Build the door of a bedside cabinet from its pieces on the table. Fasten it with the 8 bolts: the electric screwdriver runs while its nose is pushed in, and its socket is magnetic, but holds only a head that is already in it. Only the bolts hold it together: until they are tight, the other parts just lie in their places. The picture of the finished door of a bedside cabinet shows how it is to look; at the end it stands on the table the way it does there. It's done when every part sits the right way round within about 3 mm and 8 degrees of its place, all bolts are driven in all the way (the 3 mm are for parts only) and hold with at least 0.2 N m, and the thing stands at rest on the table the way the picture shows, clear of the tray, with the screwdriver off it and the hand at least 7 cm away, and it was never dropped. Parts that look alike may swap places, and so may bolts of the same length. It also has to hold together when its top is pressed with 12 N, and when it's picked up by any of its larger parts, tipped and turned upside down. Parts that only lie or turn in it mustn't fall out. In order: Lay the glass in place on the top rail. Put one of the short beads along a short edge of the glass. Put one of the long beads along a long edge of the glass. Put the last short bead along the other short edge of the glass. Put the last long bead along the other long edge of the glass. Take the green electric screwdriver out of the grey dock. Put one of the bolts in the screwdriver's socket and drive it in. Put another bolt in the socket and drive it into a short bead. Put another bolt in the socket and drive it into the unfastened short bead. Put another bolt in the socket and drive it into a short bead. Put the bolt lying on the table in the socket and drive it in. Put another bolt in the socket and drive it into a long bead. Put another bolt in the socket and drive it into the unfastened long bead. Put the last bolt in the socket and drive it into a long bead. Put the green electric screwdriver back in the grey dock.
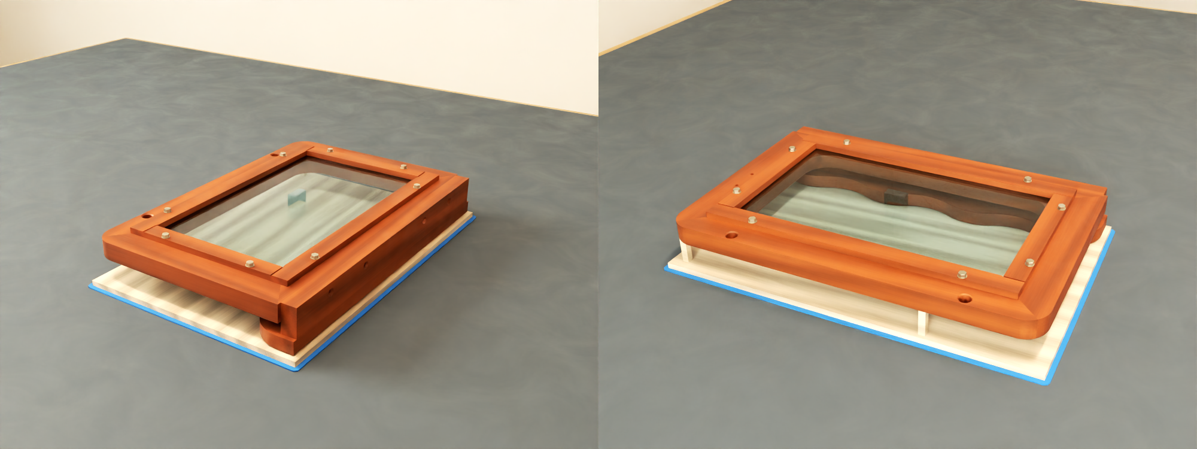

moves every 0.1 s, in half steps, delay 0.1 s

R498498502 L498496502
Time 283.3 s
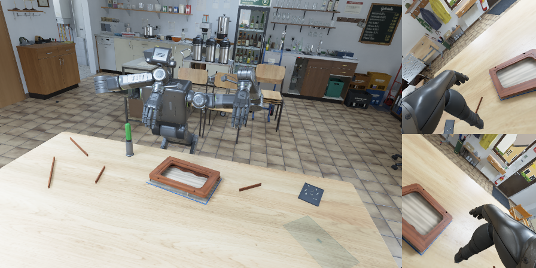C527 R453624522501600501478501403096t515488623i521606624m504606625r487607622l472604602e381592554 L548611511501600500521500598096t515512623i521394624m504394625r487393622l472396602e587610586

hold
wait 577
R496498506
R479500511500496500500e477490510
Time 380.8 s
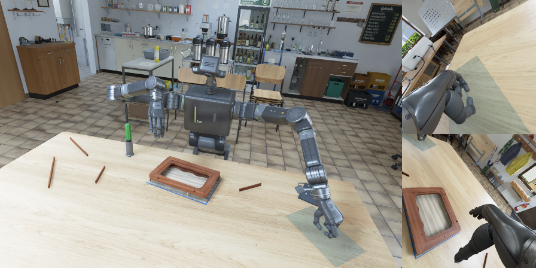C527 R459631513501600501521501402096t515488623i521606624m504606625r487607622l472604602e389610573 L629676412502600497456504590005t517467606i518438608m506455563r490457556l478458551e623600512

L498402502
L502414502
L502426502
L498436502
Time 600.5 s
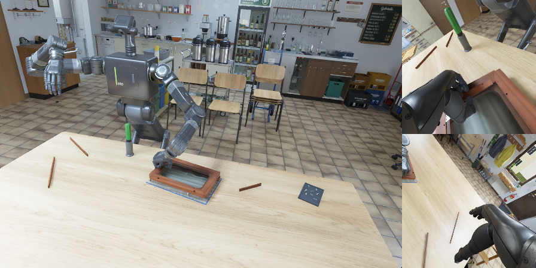C527 R332597542501600501519501402096t515488623i521606624m504606625r487607622l472604602e269586602 L464684510507598516592500461003t518466605i518439606m506456567r490459559l479461554e500628561

Lm500500497
L500496502i500505499m500499498r500499498l500499499
L502490502l500499499
L502482502i501505499m500499499r500499499
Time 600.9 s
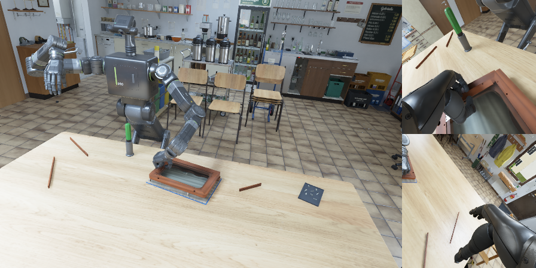C527 R332597542501600501519501402096t515488623i521606624m504606625r487607622l472604602e269586602 L464684510507598517592500461003t518466605i518440606m506456563r490458557l479460552e500628561

L502476502t500493497i501506498r500499499l500499499
L500478500
L500486500
Lt501492496
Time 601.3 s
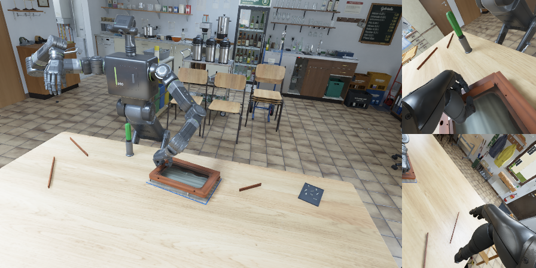C527 R332597542501600501519501402096t515488623i521606624m504606625r487607622l472604602e269586602 L465680509507598516592500461003t518466606i518441606m506455563r490457556l478458551e501627561

hold
L500498502
hold
hold
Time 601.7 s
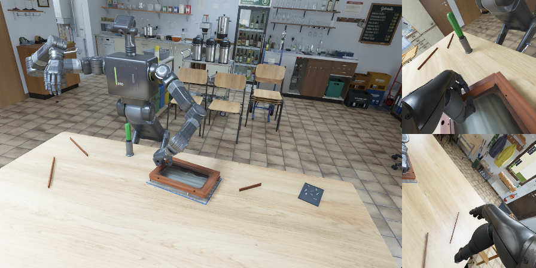C527 R332597542501600501519501402096t515488623i521606624m504606625r487607622l472604602e269586602 L465680510507598516592500461003t518466606i518441606m506455563r490457556l478458551e501627561

hold
hold
Lt501492495
Li501505499
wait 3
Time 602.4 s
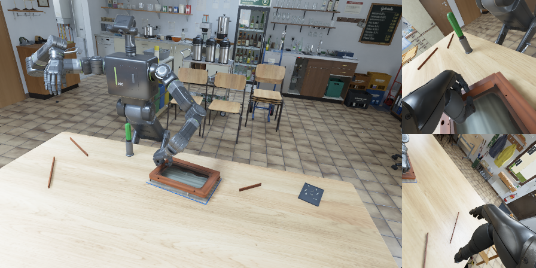C527 R332597542501600501519501402096t515488623i521606624m504606625r487607622l472604602e269586602 L465680510507598517592500461002t518465606i519441607m506455563r490457556l478458551e501627561

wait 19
Lt501491495
hold
Li500504499
hold
hold
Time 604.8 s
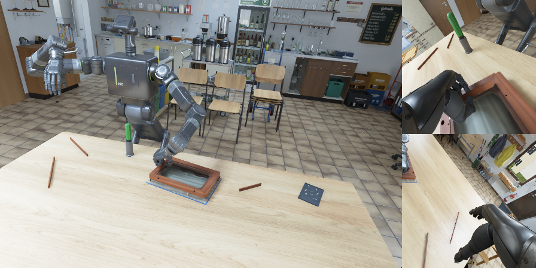C527 R332597542501600501519501402096t515488623i521606624m504606625r487607622l472604602e269586602 L465680510507598517592500461002t518465606i518441607m506455563r490457556l478458551e501627561

Li501505498
hold
hold
hold
